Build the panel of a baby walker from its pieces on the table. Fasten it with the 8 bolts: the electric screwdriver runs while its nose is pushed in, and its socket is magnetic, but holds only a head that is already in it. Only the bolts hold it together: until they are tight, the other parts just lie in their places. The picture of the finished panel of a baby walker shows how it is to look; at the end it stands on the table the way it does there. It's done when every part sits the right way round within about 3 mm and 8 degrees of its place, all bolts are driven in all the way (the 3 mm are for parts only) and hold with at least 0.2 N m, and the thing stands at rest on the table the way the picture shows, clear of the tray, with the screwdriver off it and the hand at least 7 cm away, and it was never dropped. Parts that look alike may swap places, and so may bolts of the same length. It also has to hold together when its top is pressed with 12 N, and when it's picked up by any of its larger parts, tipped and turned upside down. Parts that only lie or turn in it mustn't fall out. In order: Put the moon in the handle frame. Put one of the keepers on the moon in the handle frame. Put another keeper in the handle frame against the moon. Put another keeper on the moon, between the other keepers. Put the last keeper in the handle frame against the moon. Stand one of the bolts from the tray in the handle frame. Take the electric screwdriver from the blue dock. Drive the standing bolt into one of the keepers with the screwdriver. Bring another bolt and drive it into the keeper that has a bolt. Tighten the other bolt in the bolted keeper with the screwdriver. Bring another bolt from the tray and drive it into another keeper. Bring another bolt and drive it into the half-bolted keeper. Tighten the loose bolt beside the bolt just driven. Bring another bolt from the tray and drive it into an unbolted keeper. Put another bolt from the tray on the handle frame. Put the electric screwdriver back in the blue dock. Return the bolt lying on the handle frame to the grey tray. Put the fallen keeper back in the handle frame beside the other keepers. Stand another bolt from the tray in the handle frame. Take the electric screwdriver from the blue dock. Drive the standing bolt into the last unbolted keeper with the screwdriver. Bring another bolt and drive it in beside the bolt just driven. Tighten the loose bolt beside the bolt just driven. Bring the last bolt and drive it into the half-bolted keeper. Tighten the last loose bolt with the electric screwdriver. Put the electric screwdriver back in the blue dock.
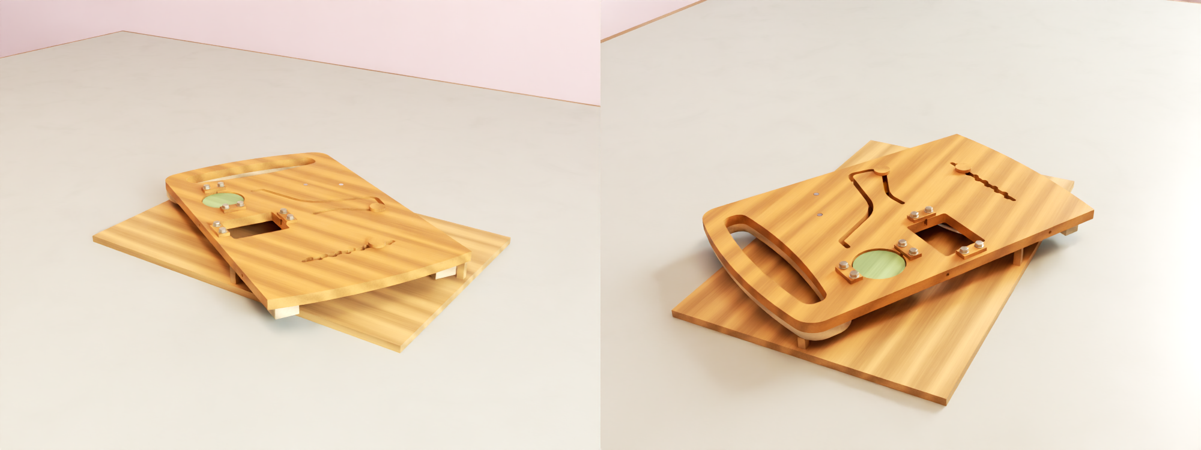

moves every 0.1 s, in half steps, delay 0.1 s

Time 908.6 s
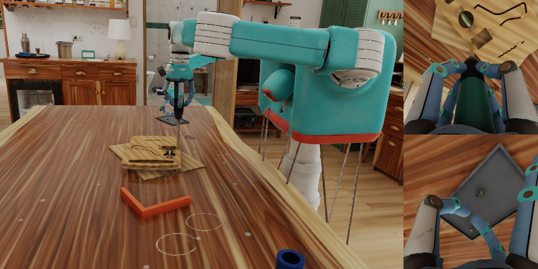C517 R463590617493599491579511560007t500490611i591500613m500510611r408500612e533511640 L479551504500600500402500481024t500519622i516500623m500481623r478500623e503497436

Ri503500497 Lt499472481i465501471m494538472r540501470
Ri504500497 Lt499472481i465501471m494538472r540501470
Lt499472481i465501471m494538472r540501470
Lt499472481i465501471m494538472r540501470
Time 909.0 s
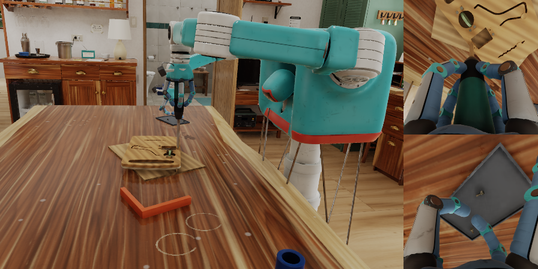C517 R463590617493599491579511560008t500490611i595500610m500511611r408500612e533511640 L479551504500600500402500481024t500519622i516500623m500481623r478500623e503497436

Lt499472481i465501471m494538472r540501470
Rr498500498 Lt499472481i465501471m494538472r540501470
Lt499472481i465501471m494538472r540501470
Rr496500496 Lt499472481i465501471m494538472r540501470
Lt499472481i465501471m494538472r540501470
Lt499472481i465501471m494538472r540501470
Lt499472481i465501471m494538472r540501470
Lt499472481i465501471m494538472r540501470
Lt499472481i465501471m494538472r540501470
Lt499472481i465501471m494538472r540501470
Lt499472481i465501471m494538472r540501470
Lt499472481i465501471m494538472r540501470
Lt499472481i465501471m494538472r540501470
Lt499472481i465501471m494538472r540501470
Lt499472481i465501472m494538472r540501470
Lt499472481i465501472m494538472r540501470
Lt499472481i465501471m494538472r540501470
Lt499472481i465501471m494538472r540501470
Lt499472481i465501472m494538472r540501470
Lt499472481i465501472m494538472r540501470
Lt499472481i465501472m494538472r540501470
Lt499472481i465501471m494538472r540501470
Lt499472481i465501471m494538472r540501470
Lt499472481i465501472m494538472r540501470
Lt499472481i465501472m494538472r540501470
Lt499472481i465501472m494538472r540501470
Lt499472481i465501472m494538472r540501470
Lt499472481i465501472m494538472r540501470
Lt499472481i465501472m494538472r540501470
Lt499472481i465501472m494538472r540501470
Lt499472481i465501472m494538472r540501470
Lt499472481i465501472m494538472r540501470
Lt499472481i465501472m494538472r540501470
Lt499472481i465501472m494538472r540501470
Lt499472481i465501472m494538472r540501470
Lt499472481i465501472m494538472r540501470
Lt499472481i465501472m494538472r540501470
Lt499472481i465501472m494538472r540501470
Lt499472481i465501472m494538472r540501470
Lt499472481i465501472m494538472r540501470
Lt499472481i465501472m494538472r540501470
Lt499472481i465501472m494538472r540501470
Lt499472481i465501472m494538472r540501470
Lt499472481i465501472m494538472r540501470
Lt499472481i465501472m494538472r540501470
Lt499472481i465501472m494538472r540501470
Lt499472481i465501472m494538472r540501470
Lt499472481i465501472m494538472r540501470
Lt499472481i465501472m494538472r540501470
Lt499472481i465501472m494538472r540501470
Lt499472481i465501472m494538472r540501470
Lt499472481i465501472m493538472r540501470
Lt499472481i465501472m493538472r540501470
Lt499472481i465501472m493538472r540501470
Lt499472481i465501472m493538472r540501470
Lt499472481i465501472m493538472r540501470
Lt499472481i465501472m493538472r540501470
Lt499472481i466501472m493538472r540501470
Lt499472481i466501472m493538472r540501470
Lt498472481i466501472m493538472r540501470
Lt498472481i466501472m493538472r540501470
Lt498472481i466501472m493538472r540501470
Lt498472481i466501472m493538472r540501470
Lt498472481i466501472m493538472r540501470
Lt498472481i466501472m493538472r540501470
R501496502501504497500 Lt498472481i466501472m493538472r540501470
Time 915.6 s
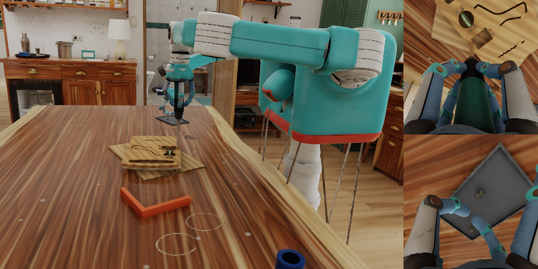C517 R463590617493599491579511560008t500490611i596500609m500511611r408500612e533511640 L479551504500600500402500481024t500519622i516500623m500481623r478500623e503497436

R499494504506516492500 Lt498472481i466501472m493538472r540501470
R500494506507520489500 Lt498472481i466501472m493538472r540501470
Lt498472481i466501472m493538472r540501470
Lt498472481i466501472m493538472r540501470
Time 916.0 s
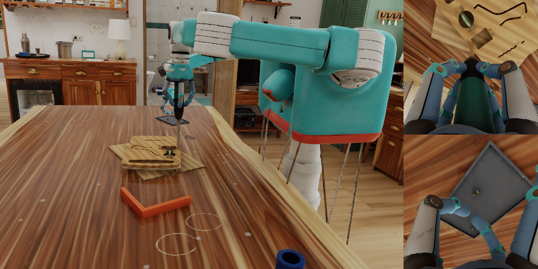C517 R463589618498600495585505552008t500490611i596500609m500511611r408500612e531512639 L479551504500600500402500481024t500519622i516500623m500481623r478500623e503497436

Lt498472481i466501472m493538472r540501470
Lt498472481i466501472m493538472r540501470
Lt498472481i466501472m493538472r540501470
Lt498472481i466501472m493538472r540501470
Lt498472481i466501472m493538472r540501470
Lt498472481i466501472m493538472r540501470
Lt498472481i466501472m493538472r540501470
Lt498472481i466501472m493538472r540501470
Lt498472481i466501472m493538472r540501470
Lt498472481i466501472m493538472r540501470
Lt498472481i466501472m493538472r540501470
Lt498472481i466501472m493538472r540501470
Lt498472481i466501472m493538472r540501470
Lt498472481i466501472m493538472r540501470
Lt498472481i466501472m493538472r540501470
Lt498472481i466501472m493538472r540501470
Lt498472481i466501472m493538472r540501470
Lt498472481i466501472m493538472r540501470
Lt498472481i466501472m493538472r540501470
Lt498472481i466501472m493538472r540501470
Lt498472481i466501472m493538472r540501470
Lt498472481i466501472m493538472r540501470
Lt498472481i466501472m493538472r540501470
Lt498472481i466501472m493538472r540501470
Lt498472481i466501472m493538472r540501470
Lt498472481i466501472m493538472r540501470
Lt498472481i466501472m493538472r540501470
Lt498472481i466501472m493538472r540501470
Lt498472481i466501472m493538472r540501470
R497502503502502499500 Lt498472481i466501472m493538472r540501470
R494510506 Lt498472481i466501472m493538472r540501470
R490518509500502500500 Lt498472481i466501472m493538472r540501470
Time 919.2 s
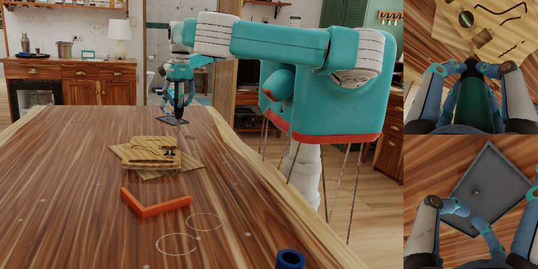C517 R463590619498600495586504552008t500490611i596500609m500511611r408500612e530512639 L479551504500600500402500481024t500519622i516500623m500481623r478500623e503497436

R487524513499504503500 Lt498472481i466501472m493538472r540501470
R492524507 Lt498472481i466501472m493538472r540501470
R499518503 Lt498472481i466501472m493538472r540501470
R500510500 Lt498472481i466501472m493538472r540501470
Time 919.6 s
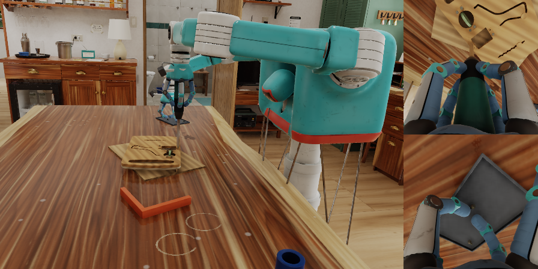C517 R460596620497600495587505550008t500490611i596500609m500511611r408500612e528517637 L479551504500600500402500481024t500519622i516500623m500481623r478500623e503497436

R502504499 Lt498472481i466501472m493538472r540501470
R502502499 Lt498472481i466501472m493538472r540501470
R502502499 Lt498472481i466501472m493538472r540501470
Lt498472481i466501472m493538472r540501470
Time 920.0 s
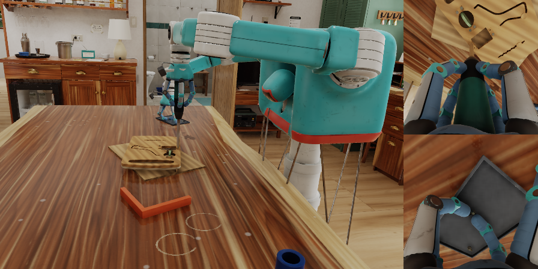C517 R460598620497600495587505550008t500490611i596500609m500511611r408500612e528518637 L479551504500600500402500481024t500519622i516500623m500481623r478500623e503497436

Lt498472481i466501472m493538472r540501470
Rr498500498 Lt498472481i466501472m493538472r540501470
Rt500499500m500501501 Lt498472481i466501472m493538472r540501470
Lt498472481i466501472m493538472r540501470
Rm500501502r497500497 Lt498472481i466501472m493538472r540501470
Rt500503500m500498501r495500496 Lt498472481i466501472m493538472r540501470
R502500499t500505500m500496501 Lt498472481i466501472m493538472r540501470
Rm500496501 Lt498472481i466501472m493538472r540501470
Rt500505500m500496501 Lt498472481i466501472m493538472r540501470
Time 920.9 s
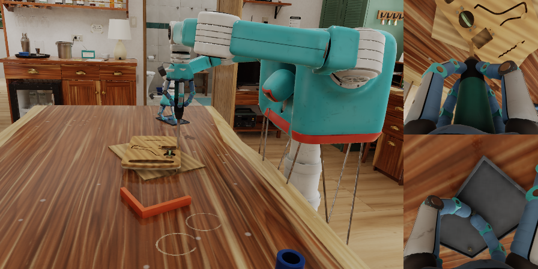C517 R460598620497600495587505550001t500493611i596500609m500507610r405500610e528518637 L479551504500600500402500481024t500519622i516500623m500481623r478500623e503497436

Rm500496501r499500499 Lt498472481i466501472m493538472r540501470
R503500501t500501499m500498499 Lt498472481i466501472m493538472r540501470
Rt500502497i496500503m500496496r502500502 Lt498472481i466501472m493538472r540501470
Ri495500504r505500504e500510500 Lt498472481i466501472m493538472r540501470
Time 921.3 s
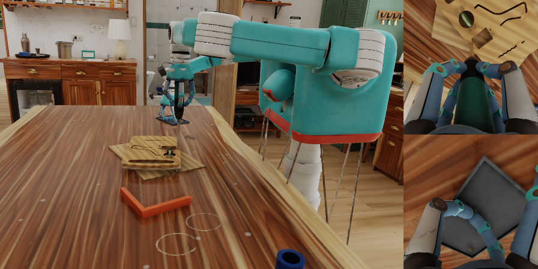C517 R460598620497600495587505550000t500494611i596500609m500506611r405500610e528518637 L479551504500600500402500481024t500519622i516500623m500481623r478500623e503497436

Rt500504498i495500504m500495497r506500505 Lt498472481i466501472m493538472r540501470
R502496499t500503499i495500504m500496498 Lt498472481i466501472m493538472r540501470
R502490499503500497500i495500504m500496499r504500503 Lt498472481i466501472m493538472r540501470
R503482501505500496500i495500504r502500502 Lt498472481i466501472m493538472r540501470
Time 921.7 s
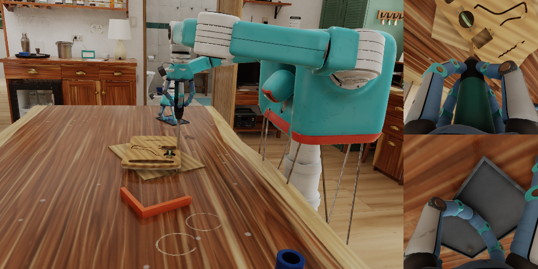C517 R460598620497600495587505550000t500494611i592500612m500506610r408500613e528519637 L479551504500600500402500481024t500519622i516500623m500481623r478500623e503497436

R501474502506500498500t500502499i496500503m500497498 Lt498472481i466501472m493538472r540501470
R500474500506500498500i498500501r499500499 Lt498472481i466501472m493538472r540501470
R501480497i500500499 Lt498472481i466501472m493537472r540501470
R501488497501500497500i501500499 Lt498472481i466501472m493537472r540501470
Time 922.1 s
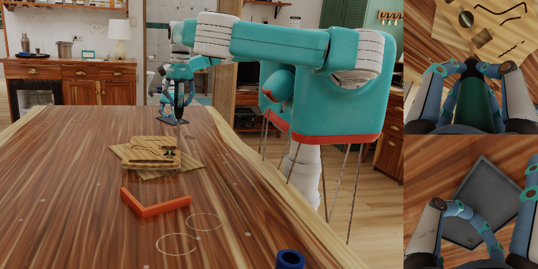C517 R460593621499600500587501550000t500495611i586500616m500506611r411500615e527516637 L479551504500600500402500481024t500519622i516500623m500481623r478500623e503497436

R502492499r497500497 Lt498472481i466501472m493538472r540501470
Ri502500499 Lt498472481i466501472m493538472r540501470
Rr496500497 Lt498472481i466501472m493538472r540501470
Rt500501499 Lt498472481i466501472m493537472r540501470
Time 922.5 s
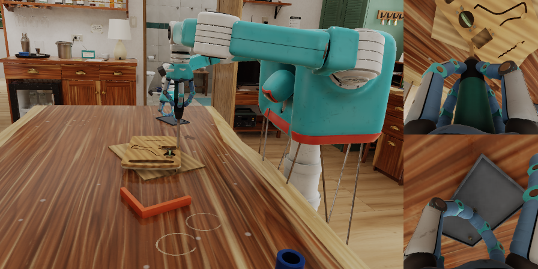C517 R460593620500600500587500550000t500495611i589500614m500506611r412500615e527516637 L479551504500600500402500481024t500519622i516500623m500481623r478500623e503497436

Lt498472481i466501472m493537472r540501470
Lt498472481i466501472m493537472r540501470
Ri501500500 Lt498472481i466501472m493538472r540501470
Rr499500499 Lt498472481i466501472m493538472r540501470
Lt498472481i466501472m493537472r540501470
Ri501500499 Lt498472481i466501472m493537472r540501470
Ri502500498 Lt498472481i466501472m493537472r540501470
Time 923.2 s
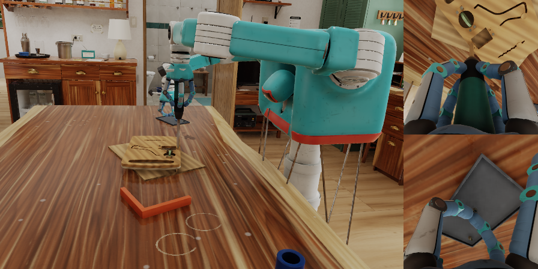C517 R460593620500600500587500550000t500495611i590500614m500506611r409500613e527516637 L479551504500600500402500481024t500519622i516500623m500481623r478500623e503497436

Lt498472481i466501472m493537472r540501470
Ri499500500 Lt498472481i466501472m493537472r540501470
Lt498472481i466501472m493537472r540501470
Ri499500501 Lt498472481i466501472m493537472r540501470
Lt498472481i466501472m493537472r540501470
Lt498472481i466501472m493537472r540501470
R501492496 L501488497t498472481i466501472m493537472r540501470
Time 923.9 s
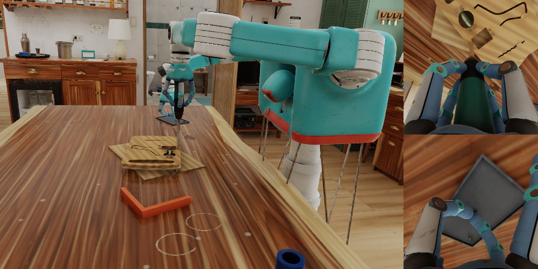C517 R460593620500600500587500550000t500495611i590500613m500506611r410500614e527516637 L479551504500600500402500481024t500519622i516500623m500481623r478500623e503497436

R501484485 L499472490501504502500t498472481i466501472m493537472r540501470
R501476472 L494464468501508502500t498472481i466501472m493537472r540501470
R501466460501500502500 L493472433500506500500t498472481i466501472m493537472r540501470
R502462449 L488482407t498472481i466501472m492537472r540501470
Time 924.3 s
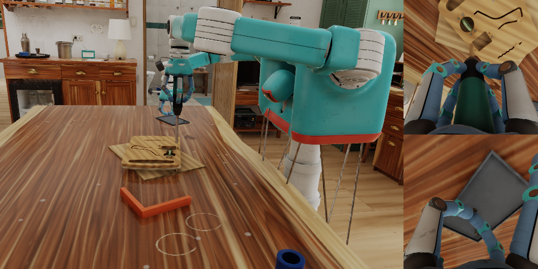C517 R460590616500600500587500550000t500495611i590500614m500506611r410500614e527515636 L478546499499600500401499484024t500519622i516500623m500481623r478500623e503495433

R503462444 L486486399t498472481i466501472m492537472r540501470
R502466442 L486488399t498472481i466501472m492537472r540501470
R503472440 L486490399t498472481i466501472m492537472r540501470
R503478438 L484492402t498472481i466501472m492537472r540501470
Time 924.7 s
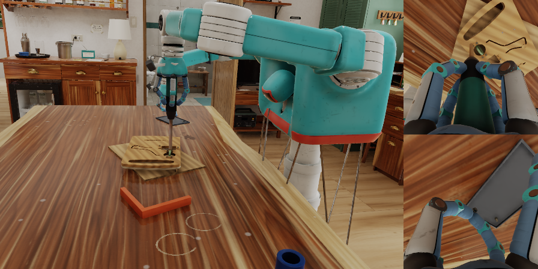C517 R460583604500600500587500550000t500495611i590500614m500506611r410500614e524513635 L475544477499600500401499485024t500519622i516500623m500481623r478500623e505494414

R502486436 L483490403t498472481i466501472m492537472r540501470
R503492438500498500500 L482490407t498472481i466501472m492537472r540501470
R500494437 L484490415t498472481i466501472m492537472r540501470
R500494437 L488490430t498472481i466501472m492537472r540501470
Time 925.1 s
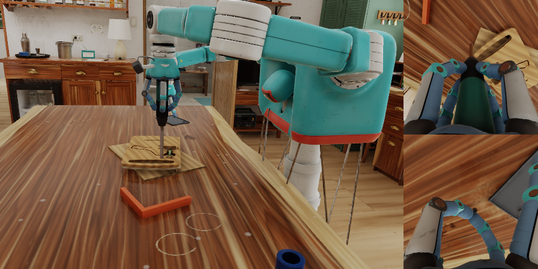C517 R460580588500600501586500551000t500494611i590500614m500506611r409500613e518515630 L470543453499600500401499485024t500519622i516500622m500481623r478500623e513494395

R502498436 L493492454t498472481i466501472m492537472r540501470
R504498436 L498492475t498472481i466501472m492537472r540501470
R504498436 L501494491t498472481i466501472m492537472r540501470
R502498436 Lt498472481i466501472m492537472r540501470
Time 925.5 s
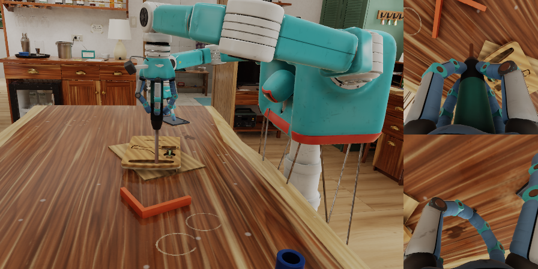C517 R460580574500600501586500551000t500494611i590500614m500506611r409500613e512519624 L469543447499600500401499485024t500519622i516500622m500481623r478500623e515494391

R504498436500498500500 L502496499t498472481i466501472m492537472r540501470
R504498436 Lt498472481i466501472m492537472r540501470
R502498436 Lt498472481i466501472m492537472r540501470
R502498436 Lt498472481i466501472m492537472r540501470
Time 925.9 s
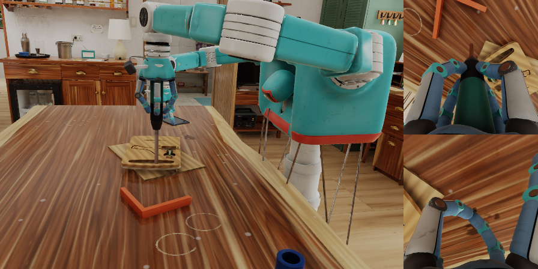C517 R460581560500600501586500551000t500494611i590500614m500506611r409500613e505522616 L469543446499600500401499485024t500519622i516500622m500481623r478500623e515494391

R502496436 Lt498472481i466501472m492537472r540501470
R501496434 Lt498472481i466501472m492537472r540501470
R501496434 Lt498472481i466501472m492537472r540501470
R503496434 Lt498472481i466501472m492537472r540501470
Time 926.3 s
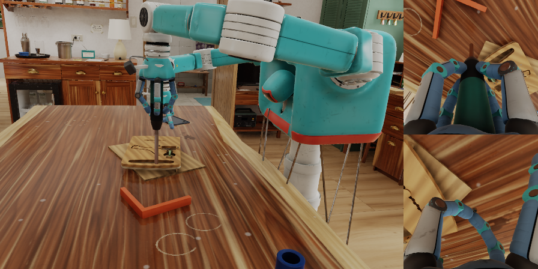C517 R460581545500600501586500551000t500494611i590500614m500506611r409500613e499524606 L469543446499600500401499485024t500519622i516500622m500481623r478500623e515494391

R501496434498498501500 Lt498472481i466501472m492537472r540501470
R501496434 Lt498472481i466501472m492537472r540501470
R503496434 Lt498472481i466501472m492537472r540501470
R504496436 Lt498472481i466501472m492537472r540501470
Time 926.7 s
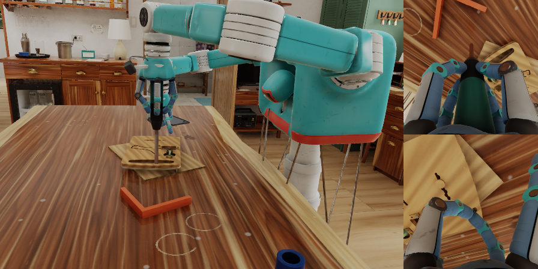C517 R460580532500600500585500552000t500494611i590500614m500506611r409500613e495525597 L469543446499600500401499485024t500519622i516500622m500481623r478500623e515494391

R502498436 Lt498472481i466501472m492537472r540501470
R500500437 Lt498472481i466501472m492537472r540501470
R500500437500498500500 Lt498472481i466501472m492537472r540501470
R501502439 Lt498472481i466501472m492537472r540501470
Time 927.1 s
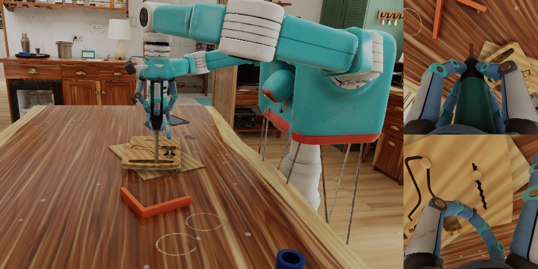C517 R460581518500600500585500552000t500494611i590500614m500506611r409500613e492526585 L469543446499600500401499485024t500519622i516500622m500481623r478500623e515494391

R501504439 Lt498472481i466501473m492537472r540501470
R501506439 Lt498472481i466501473m492537472r540501470
R501510441 Lt498472481i466501472m492537472r540501470
R503512446 Lt498472481i466501472m492537472r540501470
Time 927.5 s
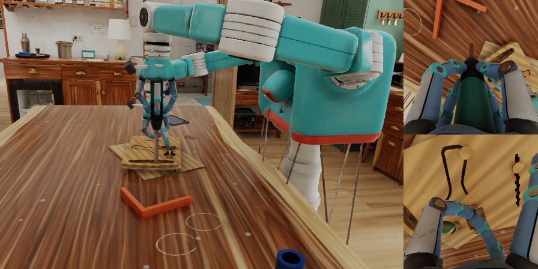C517 R460583504500600500585500553000t500494611i590500614m500506611r409500613e490526572 L469543446499600500401499485024t500519622i516500623m500481623r478500623e515494391

R504512454 Lt498472481i466501473m492537472r540501470
R503510463 Lt498472481i466501473m492537472r540501470
R503508472 Lt498472481i466501473m492537472r540501470
R503504478 Lt498472481i466501473m492537472r540501470
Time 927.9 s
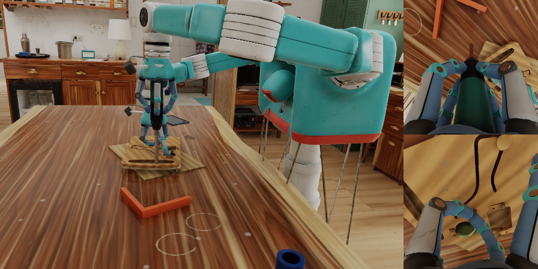C517 R460586494500600500585500553000t500494611i590500614m500506611r409500613e491527559 L469543446499600500401499485024t500519622i516500623m500481623r478500623e515494391

R502502487 Lt498472481i466501473m492537472r540501470
R502500493 Lt498472481i466501473m492537472r540501470
Lt498472481i466501473m492537472r540501470
Lt498472481i466501473m492537472r540501470
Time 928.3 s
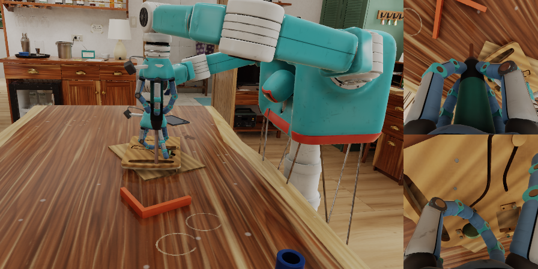C517 R461587492500600500585500553000t500494611i590500614m500506611r409500613e492528557 L469543446499600500401499485024t500519622i516500623m500481623r478500623e515494391

R502496499 Lt498472481i466501473m492537472r540501470
Lt498472481i466501473m492537472r540501470
Lt498472481i466501473m492537472r540501470
Lt498472481i466501473m492537472r540501470
Lt498472481i466501473m492537472r540501470
Lt498472481i466501473m492537472r540501470
Lt498472481i466501473m492537472r540501470
Lt498472481i466501473m492537472r540501470
Lt498472481i466501473m492537472r540501470
Lt498472481i467501473m492537472r540501470
Lt498472481i467501473m492537472r540501470
Lt498472481i467501473m492537472r540501470
Lt498472481i467501473m492537472r540501470
R503498501 Lt498472481i467501473m492537472r540501470
R502502499 Lt498472481i467501473m492537472r540501470
R502504499 Lt498472481i467501473m492537472r540501470
R502506499 Lt498472481i467501473m492537472r540501470
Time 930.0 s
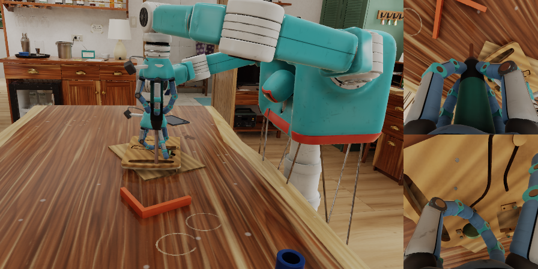C517 R461587492500600500585500553000t500494611i590500614m500506611r409500613e492528557 L469543446499600500401499485024t500519622i517500622m500481623r478500623e515494391

R501506502 Lt498472481i467501473m492537472r540501470
Lt498472481i467501473m492537472r540501470
R503500501 Lt498472481i467501473m492537472r540501470
Lt498472481i467501473m492537472r540501470
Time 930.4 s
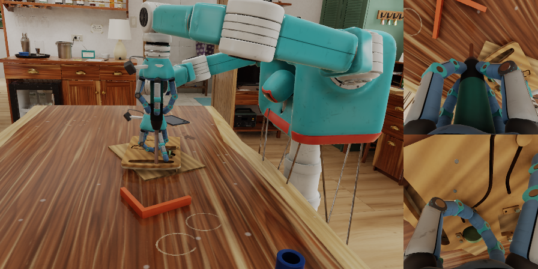C517 R460589492500600500585500553000t500494611i590500614m500506611r409500613e492529557 L469543446499600500401499485024t500519622i517500622m500481623r478500623e515494391

Lt498472481i467501473m492537472r540501470
Lt498472481i467501473m492537472r540501470
Lt498472481i467501473m492537472r540501470
Lt498472481i467501473m492537472r540501470
Lt498472481i467501473m492537472r540501470
Lt498472481i467501473m492537472r540501470
Lt498472481i467501473m492537472r540501470
Lt498472481i467501473m492537472r540501470
Lt498472481i467501473m492537472r540501470
Rt500501500m500498499r499500499 Lt498472481i467501473m492537472r540501470
Rt500501500m500499500r499500500 Lt498472481i467501473m492537472r540501470
Rt500499500m500502500 Lt498472481i467501473m492537472r540501470
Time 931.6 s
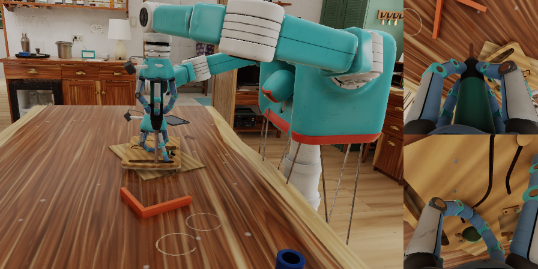C517 R461589492500600500585500553000t500494611i590500614m500506611r409500613e492529557 L469543446499600500401499485024t500519622i517500622m500481623r478500623e515494391

Rt500497500m500503500 Lt498472481i467501473m492537472r540501470
Rr499500500 Lt498472481i467501473m492537472r540501470
Rt500498500i503500498r497500498 Lt498472481i467501473m492537472r540501470
Ri505500496r497500497 Lt498472481i467501473m492537472r540501470
